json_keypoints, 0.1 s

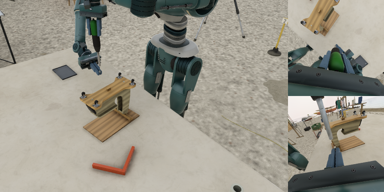R 420 -72 146, 1 96 -27, 100 -1 0, 2. L 422 -58 360, 10 9 -99, 57 -82 -1, 34. Base. Camera 899 927 800, -49 -64 -60, -79 61 0
{"right": {"points": [418.6, -187.7, 178.9, 408.6, -72.3, 146.0, 430.4, -72.4, 146.0]}, "left": {"points": [409.5, -68.8, 478.9, 436.7, -80.6, 359.6, 406.3, -36.4, 360.4]}, "base": [0.0, 0.0, 0.000]}

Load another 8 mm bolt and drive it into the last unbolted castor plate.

{"right": {"points": [416.1, -186.5, 189.2, 407.0, -71.0, 156.3, 427.1, -71.1, 156.4]}, "left": {"points": [409.2, -68.8, 480.2, 426.9, -66.8, 361.1, 415.6, -50.3, 361.4]}, "base": [0.0, 0.2, 0.000]}
